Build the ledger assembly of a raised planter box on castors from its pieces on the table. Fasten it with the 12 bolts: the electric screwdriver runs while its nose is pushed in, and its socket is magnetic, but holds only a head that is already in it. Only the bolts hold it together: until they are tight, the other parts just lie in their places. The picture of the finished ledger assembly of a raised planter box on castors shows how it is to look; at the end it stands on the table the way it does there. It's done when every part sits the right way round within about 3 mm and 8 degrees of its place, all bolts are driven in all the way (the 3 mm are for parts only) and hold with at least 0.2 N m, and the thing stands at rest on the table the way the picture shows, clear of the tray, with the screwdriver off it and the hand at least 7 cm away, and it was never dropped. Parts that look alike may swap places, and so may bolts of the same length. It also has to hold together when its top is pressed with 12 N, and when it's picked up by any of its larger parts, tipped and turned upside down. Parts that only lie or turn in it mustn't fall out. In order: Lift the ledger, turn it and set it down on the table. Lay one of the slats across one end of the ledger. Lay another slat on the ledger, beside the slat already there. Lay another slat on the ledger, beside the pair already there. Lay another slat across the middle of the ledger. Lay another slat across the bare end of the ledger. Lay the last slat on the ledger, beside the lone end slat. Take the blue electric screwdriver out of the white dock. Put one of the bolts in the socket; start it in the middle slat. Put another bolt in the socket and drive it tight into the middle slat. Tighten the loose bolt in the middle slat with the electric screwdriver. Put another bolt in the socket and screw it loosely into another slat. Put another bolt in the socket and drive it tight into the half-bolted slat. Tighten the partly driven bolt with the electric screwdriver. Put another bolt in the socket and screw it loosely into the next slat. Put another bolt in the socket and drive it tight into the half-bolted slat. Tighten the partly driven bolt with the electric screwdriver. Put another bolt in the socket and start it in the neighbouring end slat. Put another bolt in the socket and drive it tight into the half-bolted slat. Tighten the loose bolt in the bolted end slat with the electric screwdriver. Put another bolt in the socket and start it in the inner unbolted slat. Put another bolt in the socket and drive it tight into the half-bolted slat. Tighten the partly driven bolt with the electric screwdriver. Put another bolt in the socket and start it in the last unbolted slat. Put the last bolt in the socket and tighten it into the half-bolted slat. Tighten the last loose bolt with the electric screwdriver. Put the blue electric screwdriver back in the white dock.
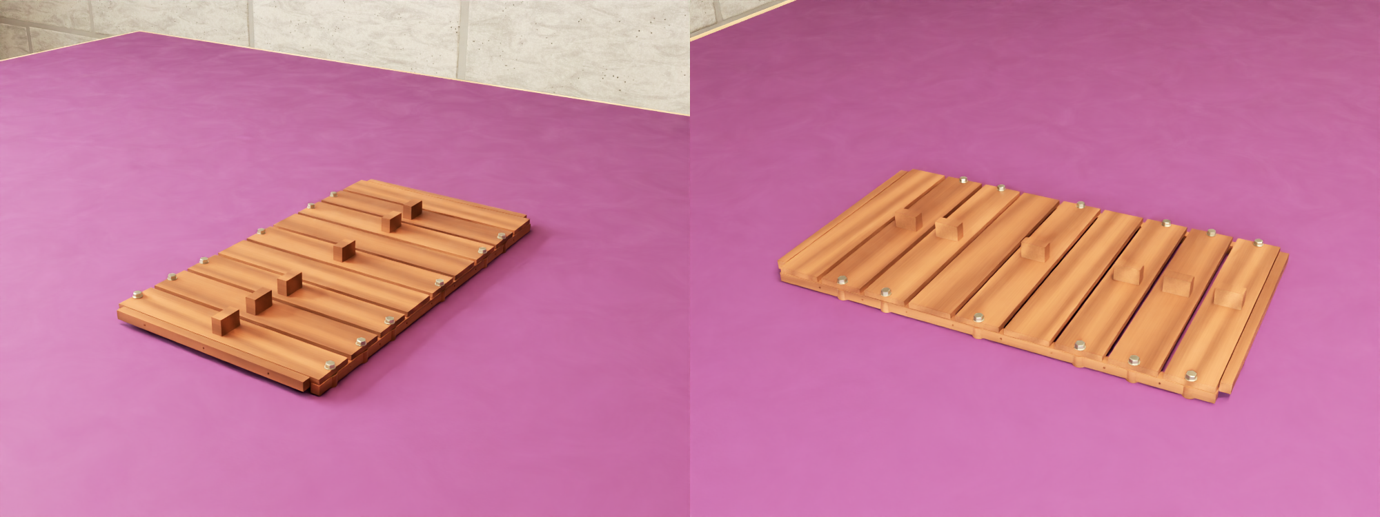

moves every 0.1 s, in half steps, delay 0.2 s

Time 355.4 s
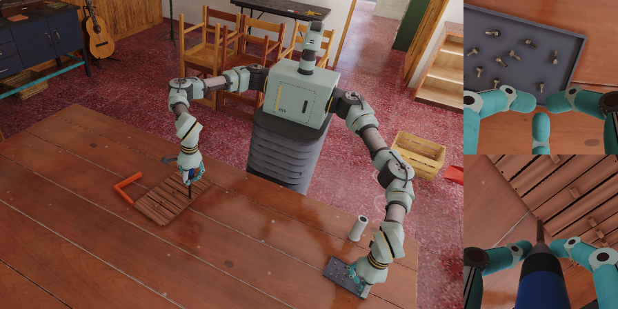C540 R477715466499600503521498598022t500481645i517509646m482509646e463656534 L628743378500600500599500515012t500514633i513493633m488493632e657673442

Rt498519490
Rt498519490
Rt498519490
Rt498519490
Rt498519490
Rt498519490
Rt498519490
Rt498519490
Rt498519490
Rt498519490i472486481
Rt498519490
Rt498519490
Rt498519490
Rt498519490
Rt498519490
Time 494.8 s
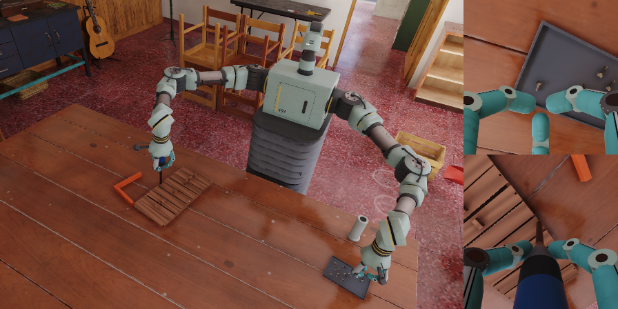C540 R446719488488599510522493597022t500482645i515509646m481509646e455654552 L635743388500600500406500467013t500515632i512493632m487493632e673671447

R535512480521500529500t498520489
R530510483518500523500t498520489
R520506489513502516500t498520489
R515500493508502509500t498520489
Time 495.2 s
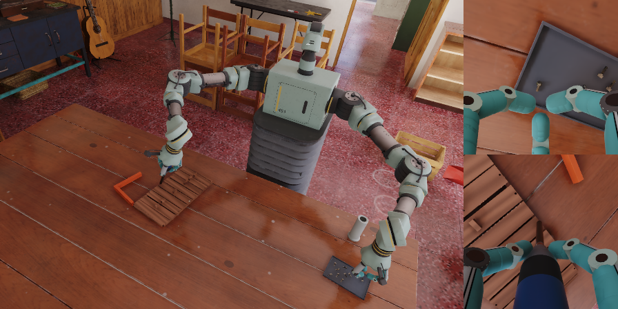C540 R451721484469592523524484596022t500482645i515509646m481509646e461651539 L635743388500600500406500467013t500515632i512493632m487493632e673671447

R510492498t498520489i477494487
R508486501t498520490i478494488
R504482501500500498500t498520489i479493488m527479479
R504482499t498520489
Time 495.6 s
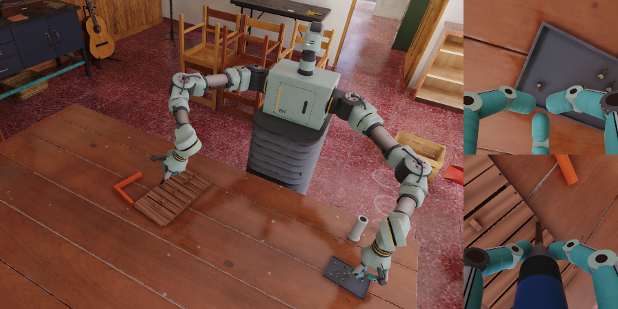C540 R454722482462588529526480594022t500482645i513510645m480508646e465651532 L635743388500600500406500467013t500515632i512493632m487493632e674671447

Rt498520489
Rt498520489i480492488m528481480
Rt498520489
Rt498520489
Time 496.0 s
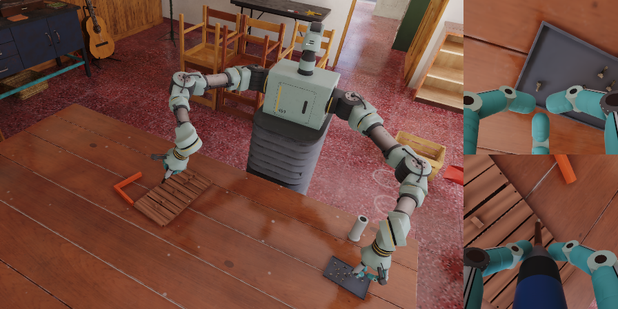C540 R455720482462588530526479594022t500481646i513510645m479507646e465649532 L635743388500600500406500467013t500515632i512493632m487493632e674671447

Rt498520489i480491488m529481480
Rt498520489
Rt498520489
Rt498520489
Rt498520489m529482479
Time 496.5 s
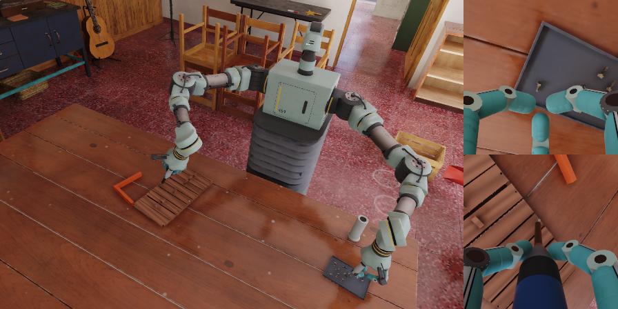C540 R455720481462588530526479594022t500481646i513510646m479507646e465649532 L635743388500600500406500467013t500515632i512493632m487493632e674671447

Rt498520489i480491487
Rt498520489i480490487
Rt498520489
Rt498520489
Rt498520489
Rt498520489m529482479
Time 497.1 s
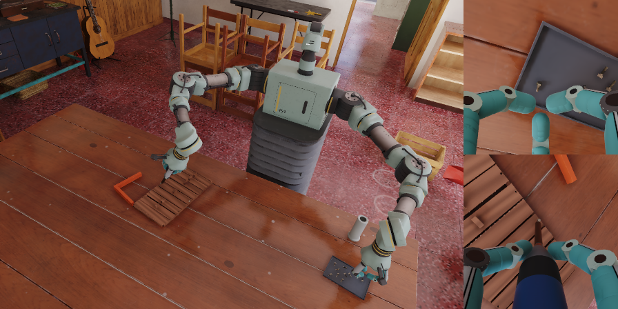C540 R455720481462588530526479594022t500481646i513509646m479508646e465649532 L635743388500600500406500467013t500515632i512493632m487493632e674671447

Rt498520489
Rt498520489i480490487
Rt498520489
Rt498520489m530483479
Rt498520489i480489487
Rt498520489
Rt498520489
Rt498520489
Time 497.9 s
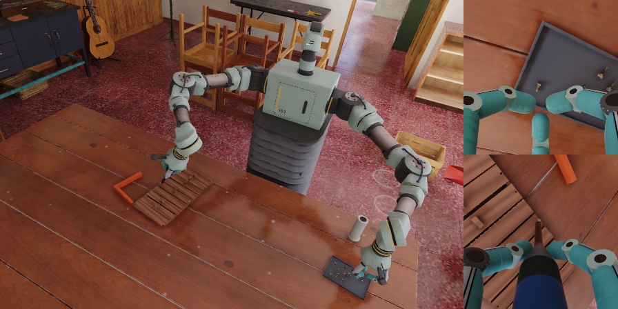C540 R455720481462588530526479594022t500481646i514509646m480508646e465649532 L635743388500600500406500467013t500515632i512493632m487493632e674671447

Rt498520489
Rt498520489
Rt498520489
Rt498520489
Rt498520489
Rt498520489
Rt498520489m530483479
Rt498520489
Rt498520489i480489487
Rt498520489
Rt498520489
Rt498520489
Rt498520489
Rt498520489
Rt498520489m531483478
Rt498520489
Rt498520489
Rt498520489i480489487m530483479
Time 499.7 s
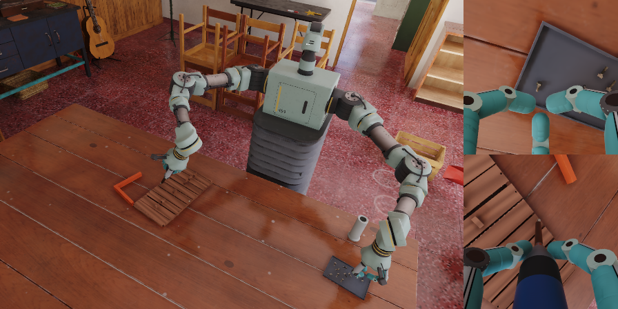C540 R455720481462588530526479594022t500481646i514509646m480508646e465649532 L635743388500600500406500467013t500515632i512493632m487493632e674671447

Rt498520489
Rt498520489
Rt498520489m531483478
Rt498520489
Rt498520489
Rt498520489
Rt498520489
Rt498520489
Rt498520489
Rt498520489i480488487
Rt498520489
Rt498520489
Rt498520489
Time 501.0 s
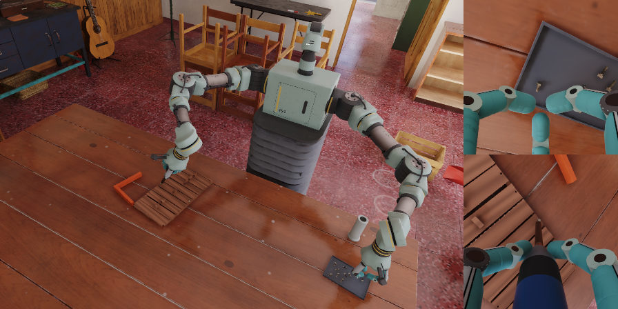C540 R455720481462588530526479594022t500481646i514508646m480509646e465649532 L635743388500600500406500467013t500515632i512493632m487493632e674671447

Rt498520489
Rt498520489i479489487
Rt498520489
Rt498520489
Rt498520489
Rt498520489
Rt498520489
Rt498520489
Rt498520489
Rt498520489
Rt498520489
Rt498520489
Rt498520489
Rt498520489
Rt498520489
Rt498520489
Rt498520489
Rt498520489
Rt498520489
R500492502t498520489
R500484502t498520489
R504474499498500498500t498520489
R510466496495500495500t498520489
R520462489490500487500t498520489
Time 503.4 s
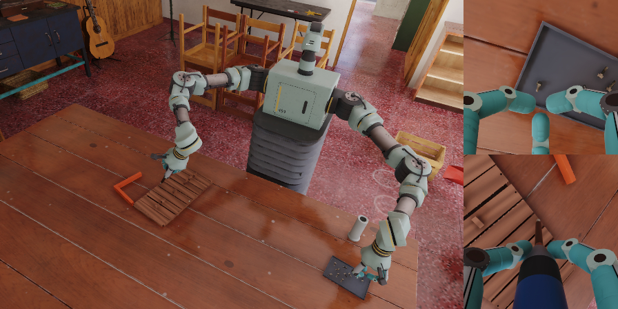C540 R455719481462588530526479594022t500481646i514508646m480509646e465649532 L635743388500600500406500467013t500515632i512493632m487493632e674671447

R533464480487500482500t498520489
R546470470482500475500t498520489
R555480463479500469500t498520489
R560488458474500466500t498520489
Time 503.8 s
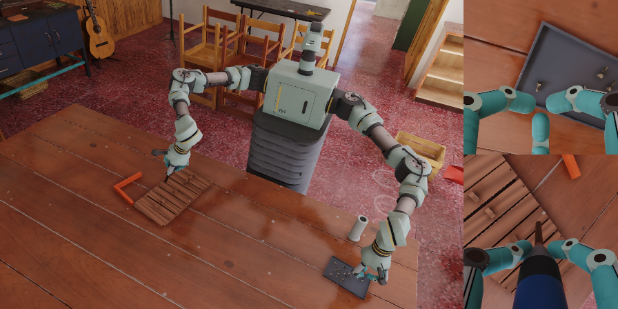C540 R459713479469592524524483595022t500481646i514508646m480509646e465646533 L635743388500600500406500467013t500515632i512493632m487493632e674671447

R562494457474500466500t498520489
R557500464476500467500t498520489
R548506470479500473500t498520489
R535512480485500480500t498520489
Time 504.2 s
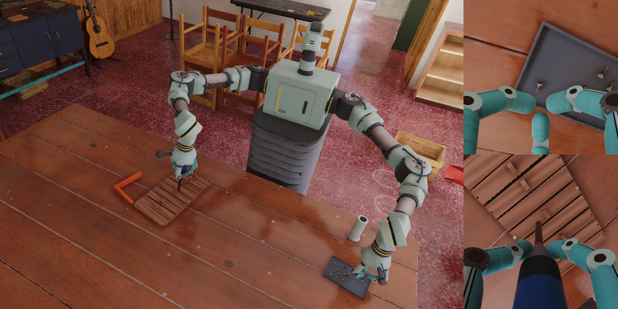C540 R470712471487599511522492597022t500481646i514508646m481509646e464649534 L635743388500600500406500467013t500515632i512493632m487493632e674671447

R520518489490500487500t498520489
R510518496t498520489
R502516502t498520489
R500508502t498520489
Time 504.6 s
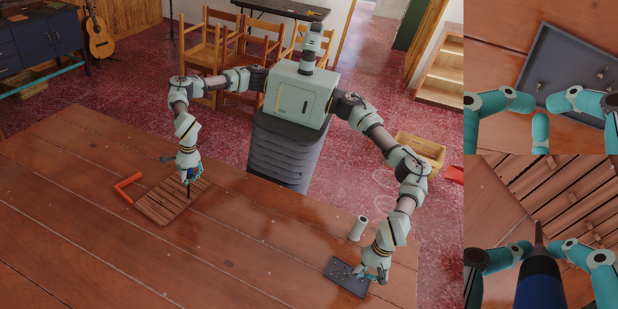C540 R476715466499600503521498598022t500481646i514508646m481509646e463654535 L635743388500600500406500467013t500515632i512493632m487493632e674671447

Rt498520489
Rt498520489
Rt498520489
Rt498520489
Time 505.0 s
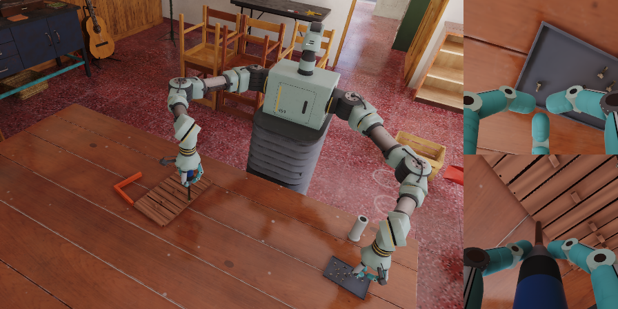C540 R476717466499600502521498598022t500482645i514508646m481509646e463656535 L635743388500600500406500467013t500515632i512493632m487493632e674671447

Rt498520489
Rt498520489
Rt498520489
Rt498520489
Rt498520489
Rt498520489
Rt498520489
Rt498520489
Rt498520489
Rt498520489
Rt498520489
Rt498520489
Rt498520489
Rt498520488
Rt498520488i480489487
Rt498520489
Rt498520489
Rt498520489
Rt498520489m531482477
Rt498520489
Rt498520489m530482478
Rt498520489m530483478
Rt498520489
Rt498520489
Rt498520489
Rt498520489
Rt498520489
Rt498520489
Rt498520489
Rt498520489
Rt498520489
Rt498520489
Rt498520489m530482478
Rt498520489
Rt498520489i479490487
Rt498520489
Rt498520489
Rt498520489
Rt498520489
Rt498520489
Rt498520489
Rt498520489
Rt498520489
Rt498520489
Rt498520489
Rt498520489
Rt498520489m530483478
Rt498520489
Rt498520489
Rt498520489
Rt498520489
Rt498520489
Rt498520489
Rt498520489
Rt498520489
Rt498520489
Rt498520489
Rt498520489
Rt498520489
Rt498520489
Rt498520489
Rt498520489
Rt498520489
Rt498520489
Rt498520489
Rt498520489
Rt498520489
Rt498520489
Rt498520489
Rt498520489
Rt498520489
Rt498520489
Rt498520489
Rt498520489
Rt498520489
Rt498520489
Rt498520489
Rt498520489i480489487
Rt498520489
Rt498520489
Rt498520489
Rt498520489
Rt498520489
Rt498520489
Rt498520489
Rt498520489
Rt498520489
Rt498520489
Rt498520489
Rt498520489
Rt498520489m530482478
Rt498520489
Rt498520489
Rt498520489
R502498502t498520489
R504500499t498520489
R504504499t498520489
R502504502t498520489
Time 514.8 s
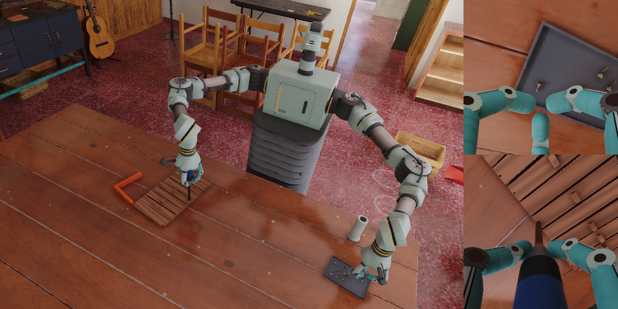C540 R476717466499600502521498598022t500481645i514508646m481509646e463656535 L635743388500600500406500467013t500515632i512493632m487493632e674671447

R500506502t498520489
R501508504t498520489
R500510502t498520489
Rt498520489
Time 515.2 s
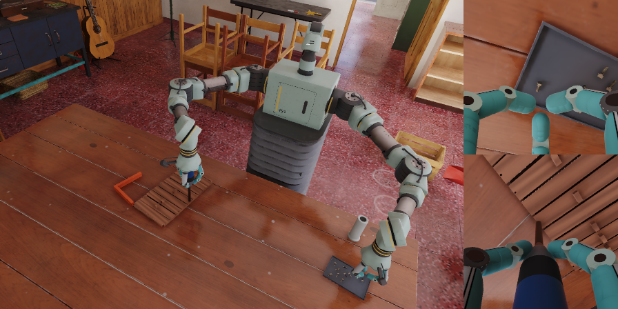C540 R476718466499600502521498598022t500482645i514508646m481509646e463657535 L635743388500600500406500467013t500515632i512493632m487493632e674671447

R498508502t498520489
Rt498520489m531482477
Rt498520489i479490487
Rt498520489
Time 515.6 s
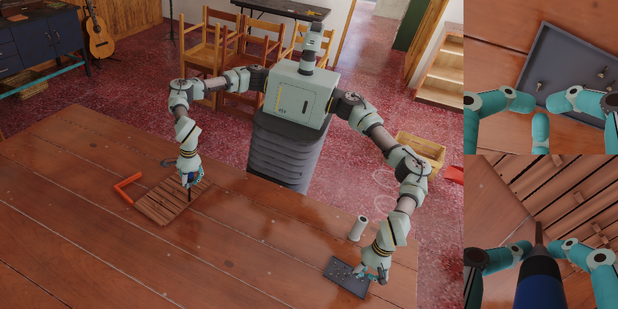C540 R476719466499600502521498598021t500481645i515508646m481509646e464657534 L635743388500600500406500467013t500515632i512493632m487493632e673671447

Rt498520489m529482478
Rt498520489
R500506502t498520489
R501506504t498520489
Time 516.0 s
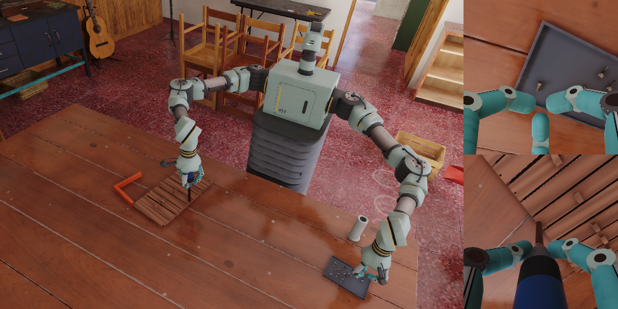C540 R476719466499600502521498598021t500482645i515508646m481509646e463658534 L635743388500600500406500467013t500515632i512493632m487493632e673671447

Rt498520489
R501506504t498520489
Rt498520489
R498508502t498520489
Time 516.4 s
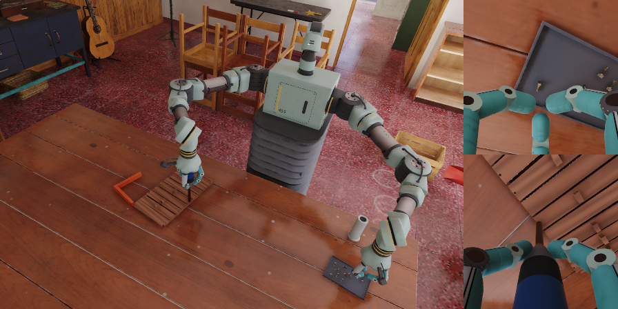C540 R476719466499600502521498598021t500482645i515508646m481509646e464658534 L635743388500600500406500467013t500515632i512493632m487493632e673671447

Rt498520489
Rt498520489
Rt498520489
R501506504t498520489
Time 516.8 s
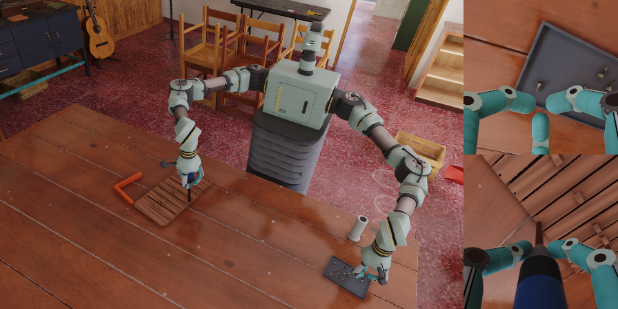C540 R476720466499600502521498598021t500482645i515508646m481509646e464658534 L635743388500600500406500467013t500515632i512493632m487493632e673671447

Rt498520489
Rt498520489
Rt498520489
Rt498520489
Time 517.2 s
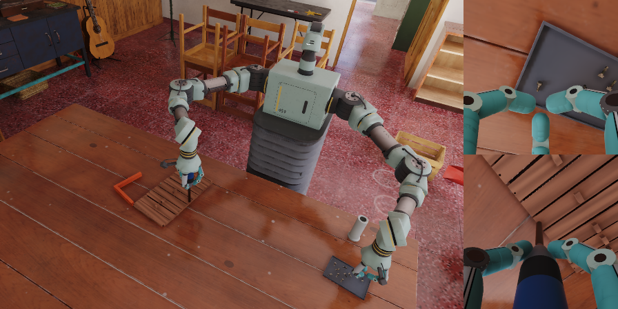C540 R476720466499600502521498598021t500482645i515508646m481509646e464658534 L635743388500600500406500467013t500515632i512493632m487493632e673671447

R499508504t498520489
Rt498520489
Rt498520489
Rt498520489
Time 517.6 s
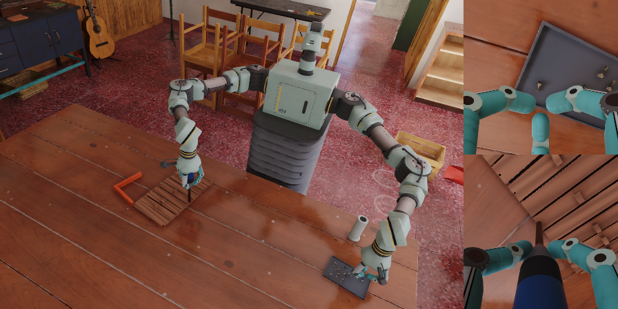C540 R476720466499600502521498598021t500482645i515508646m481509646e464658534 L635743388500600500406500467013t500515632i512493632m487493632e673671447

Rt498520490i479491488m530481478
Rt498520489i476496488m526476477
Rt498520490m524476479 L498496502
Rt498520489
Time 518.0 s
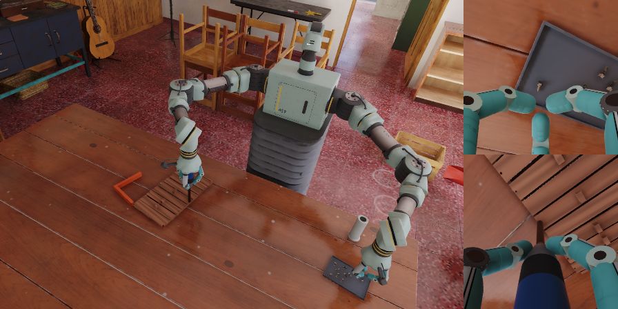C540 R477720466500600502520498598021t500482645i518506646m485512645e463658534 L636743388500600500406500467013t500515632i512493632m487493632e673671447

Rt498520489i476495488
Rt498520489
R499502504t498520489i476496488
R499498504t498520489m525476479
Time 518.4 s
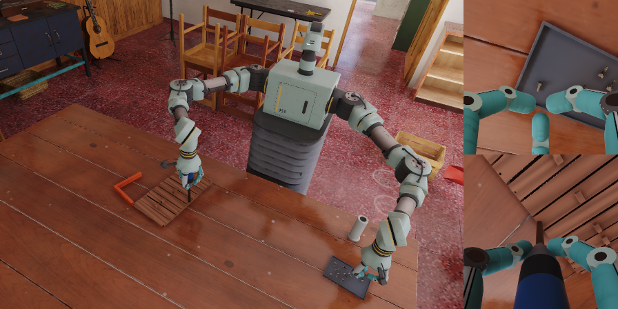C540 R476720466500600502521498598021t500482645i517507646m484511645e463658534 L635743388500600500406500467013t500515632i512493632m487493632e673671447

R499496504t498520489
R498496502t498520489
Rt498520489i477496488m525476478
Rt498520489
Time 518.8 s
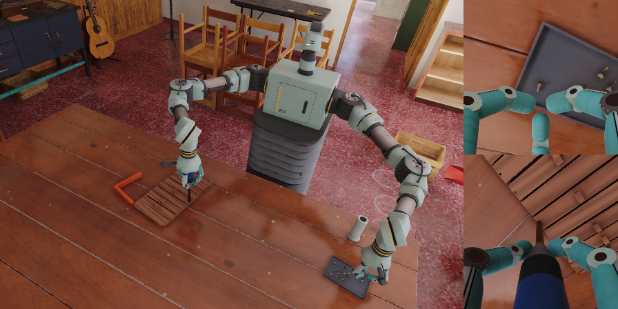C540 R476719466499600502521498598021t500482645i516507646m483511646e463658534 L635743388500600500406500467013t500515632i512493632m487493632e673671447

R499498504t498520489
Rt498520489
Rt498520489
Rt498520489
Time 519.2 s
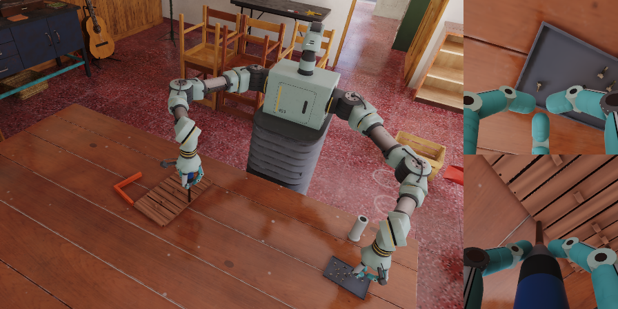C540 R476719466499600502521498598022t500482645i516508646m482510646e463658534 L635743388500600500406500467013t500515632i512493632m487493632e673671447

Rt498520489
Rt498520489
Rt498520489
Rt498520489i478496489
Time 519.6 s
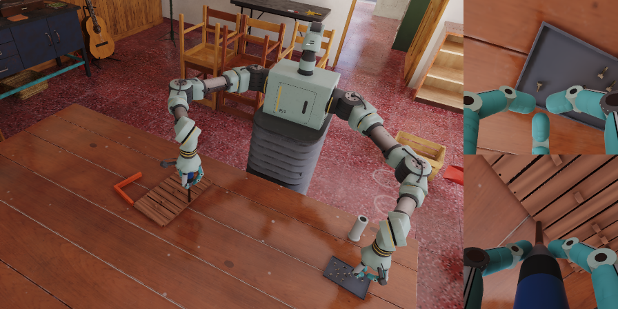C540 R476719466499600502521498598022t500481645i515508646m482510646e463658535 L635743388500600500406500467013t500515632i512493632m487493632e673671447

Rt498520489
Rt498520489
Rt498520489m525477478
Rt498520489
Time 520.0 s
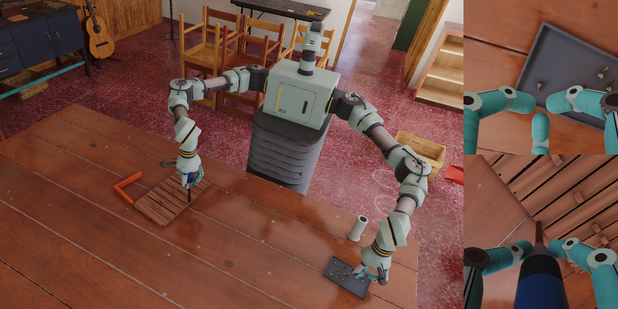C540 R476719466499600502521498598022t500482645i515508646m482509646e463658535 L635743388500600500406500467013t500515632i512493632m487493632e674671447

Rt498520489
Rt498520489m526477478
Rt498520489
Rt498520489
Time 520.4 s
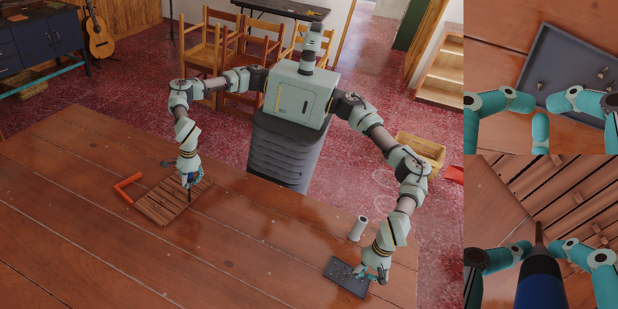C540 R476719466499600502521498598022t500482645i515509646m481509646e463658535 L635743388500600500406500467013t500515632i512493632m487493632e674671447

Rt498520489
Rt498520489
Rt498520489
Rt498520489
Rt498520489
Rt498520489
Rt498520489
Rt498520489
Rt498520489
Rt498520489
Rt498520489
Rt498520489
Rt498520489
Rt498520489i479495489
Rt498521489
Rt498521489
Rt498520489
Rt498521489
Rt498521489
Rt498521489
Rt498521489
Rt498521489
Rt498521489
Rt498521489
Rt498521489
Rt498521489
Rt498521489
Rt498521489
Rt498521489
Rt498521489
Rt498521489
Rt498521489
Rt498521489
Rt498521489
Rt498521489
Rt498521489
Rt498521489m526477479
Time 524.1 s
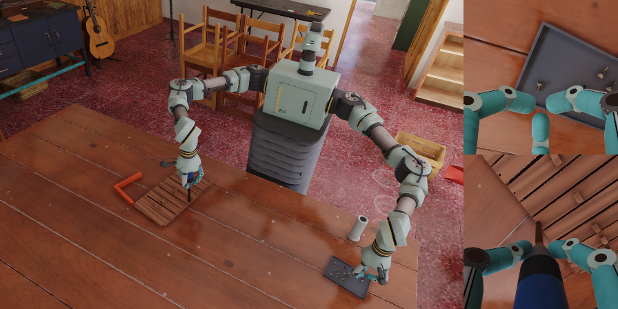C540 R476719466499600502521498598022t500482646i515509646m481509646e463658535 L635743388500600500406500467013t500515632i512493632m487493632e673671447

Rt498521489
Rt498521489
Rt498521489
Rt498521489
Rt498521489
Rt498521489
Rt498521489i479494489
Rt498521489
Rt498521489
Rt498521489
Rt498521489
Rt498521489
Rt498521489
Rt498521488
Rt498521488
Rt498521489
Rt498521489
Rt498521488
Rt498521488
Rt498521488
Rt498521489
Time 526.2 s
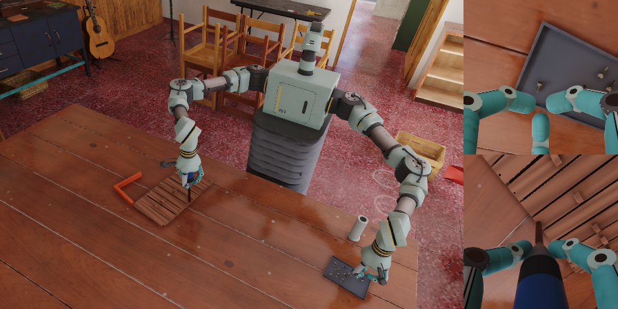C540 R476719466499600502521498598022t500482646i515509646m481509646e463658535 L635743388500600500406500467013t500515632i512493632m487493632e673671447

Rt498521489
Rt498521488m525477479
Rt498521488
R497498505497500496500t498521488
R493498507495500493500t498521488
R486500512490500487500t498521488
R481500517487500480500t498521489
R473504523482500475500t498521489
R468506526479500469500t498521488
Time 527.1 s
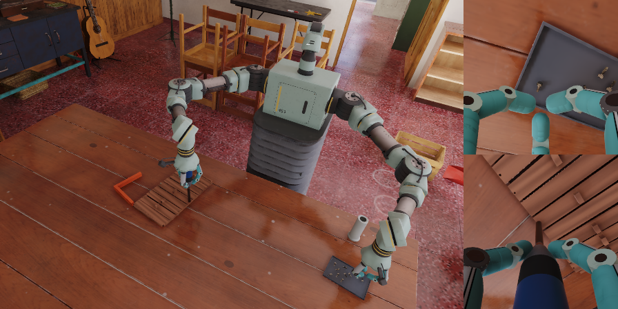C540 R475719467503600499521500598022t500482646i515509646m481509646e462659537 L635743388500600500406500467013t500515632i512493632m487493632e673671447

R464510528476500465500t498521488
R464512530474500466500t498521488
R466512528476500467500t498521488
R471512523479502473500t498521488
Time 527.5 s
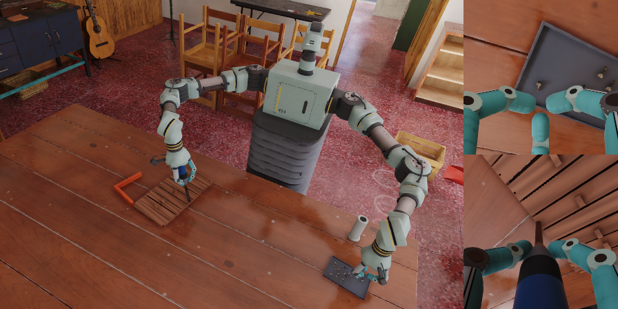C540 R470720470521597487522508597022t500482646i515509646m481509646e457664548 L635743388500600500406500467013t500515632i512493632m487493632e673671447

R479506518485502480500t498521489
R488500512490500487500t498521488i480493489m526478479
R493490507495500493500t498521488
R497484505t498521488
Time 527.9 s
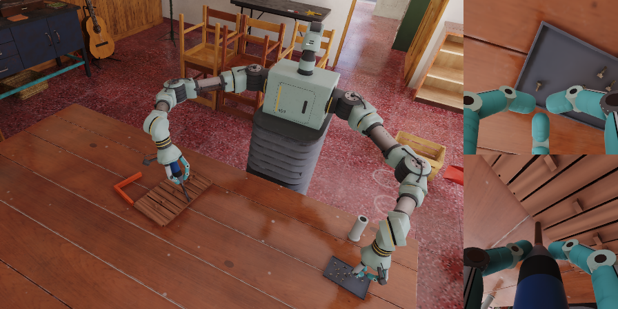C540 R465722474536590476524516596022t500481646i514510646m480508646e455670558 L635743388500600500406500467013t500515632i512493632m487493632e673671447

R497480505t498521488i481492489
R497482505t498521488m527479479
R499486504t498521489
Rt498521489i481491489
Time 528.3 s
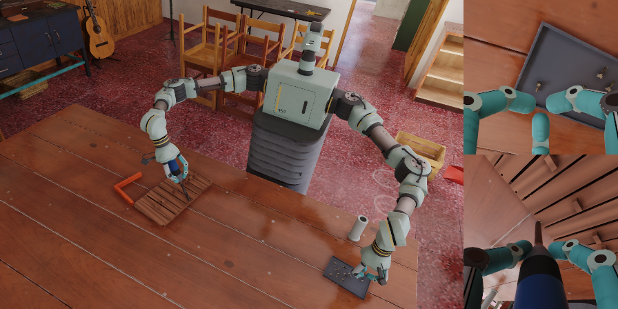C540 R465721474538589475525517596022t500481646i514510646m480508646e454670559 L635743388500600500406500467013t500515632i512493632m487493632e673671447

Rt498521488
Rt498521488
Rt498521488
Rt498521488
Rt498521488
Rt498521488
Rt498521488
Rt498521488i481491488
Rt498521488m527480479
Rt498521488i481490488
Rt498521488
Rt498521488
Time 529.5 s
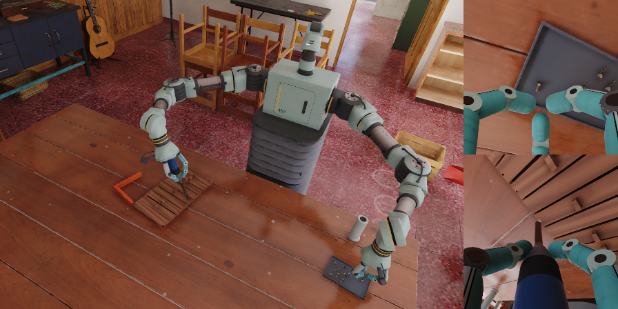C540 R464720474538589475525517596022t500481646i514509646m480508646e454669560 L635743388500600500406500467013t500515632i512493632m487493632e673671447

Rt498521488m528480479
Rt498521488
Rt498521488
Rt498521488
Rt498521488
Rt498521488
Rt498521488
Rt498521488
Rt498521488i481490488
Rt498521488
Rt498521488
Rt498521488
Rt498521488
Rt498521488
Rt498521488i481489488
Rt498521488
Rt498521488
Rt498521488
Rt498521488
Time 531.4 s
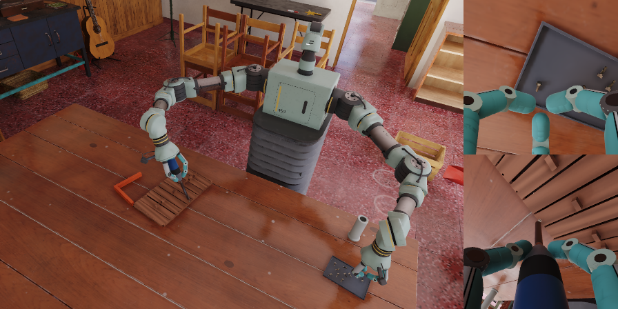C540 R464720474538589475525517596022t500481646i515508646m481508646e454669560 L635743388500600500406500467013t500515632i512493632m487493632e673671447

Rt498521488
Rt498521488
Rt498521488
Rt498521488
Rt498521488
Rt498521488
Rt498521488
Rt498521489
Rt498521489
Rt498521488
Rt498521488
Rt498521488m528480478
Rt498521488
Rt498521488
Rt498521488m528480479
Rt498521488
Rt498521488
Rt498521488
Rt498521488
Rt498521488
Rt498521488
Rt498521488
Rt498521488
Rt498521488i481489488
Rt498521488
Rt498521488
Rt498521488m529480478
Rt498521488
Rt498521488
Rt498521488
Rt498521488
Rt498521488
Rt498521488
Rt498521488
Rt498521488
Rt498521488
Rt498521488
Rt498521488
Rt498521488
Rt498521488
Rt498521488m528481479
Rt498521488
Rt498522488
Rt498522488m529480478
Rt498522488
Rt498521488m528480479
Rt498521488
Rt498521488
Rt498522488
Rt498522488m529480478
Rt498521488
Rt498521488m528480479
Rt498521488
Rt498522488
Rt498522488
Rt498521488
Rt498521488
Rt498522488
Rt498522488
Rt498521488
Rt498521488
Rt498522488
Rt498522488
Rt498521488
Rt498521488
Rt498522488
Rt498522488
Rt498521488
Rt498521488
Rt498522488
Rt498522488
Rt498521488
Rt498521488
Rt498522488
Rt498522488
Rt498521488
Rt498521488
Rt498522488
Rt498522488
Rt498521488
Rt498521488
Rt498522488
Rt498522488
Rt498521488
Rt498521488
Rt498522488
Rt498522488
Rt498521488
Rt498521488
Rt498522488
Rt498522488
Rt498521488
Rt498521488
Rt498522488
Rt498522488
Rt498522488
Rt498521488
Rt498521488
Rt498522488
Rt498522488
Rt498522488
Rt498521488
Rt498521488
Rt498522488 L500498502500502500500
R502488502t498522488 L504506501500516500500
R504480501500502500500t498522488i481488488 L506518501500532500500
R516470497504506499500t498521488 L509530503500542500500
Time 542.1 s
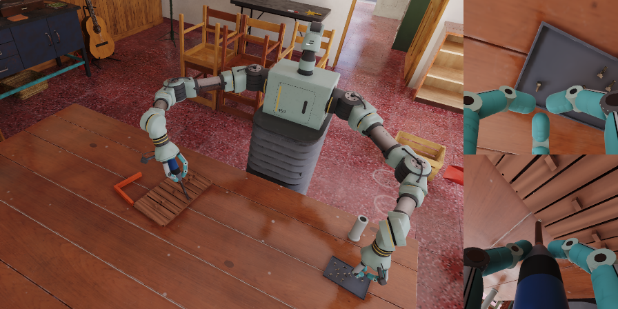C540 R464720474538589475525517596022t500481646i515508646m481509646e454669560 L635743388500600500405500468013t500515632i512493632m487493632e673671447

R531462491508512499500t498521488 L506534501500540500500
R554458483513522496500t498521488m529480478e509494468 L505532503500526500500
R573458474517530493500t498521488 L502526502
R590462469521536492500t498521488m528480478 L502518502
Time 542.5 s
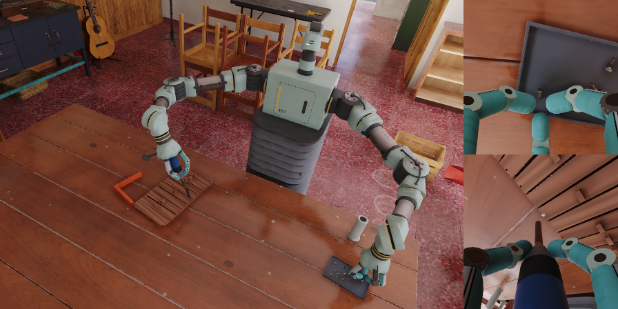C540 R467715473537590476529514595022t500481646i515508646m481509646e454668559 L636748388500600500401500490013t500515632i512493632m487493632e673673447

R598466466523540492500t498521488m528480479 L502512502
R601468463525542494500t498521488i480489488 L503510504m498499502
R603468461525544494500t498521488 Lt500498501i499501501m500500503
R603468461525544494500t498521488m528480478 Lt500498499i498501499m500500501
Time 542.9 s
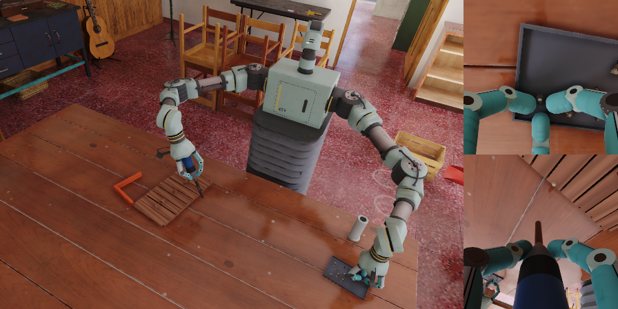C540 R482710468536591479549501587022t500481646i515508646m481509646e456667552 L636750388500600500400500493012t500515632i512493632m489494630e672674447

R605468462525544494500t498521488 Lt500496498i496502497m503502499
R603466463525544494500t498521488m528480479 Lt500495497i494504496m505503498
R603466463523544494500t498521488 Lm504502499
R601466463524546496500t498522488
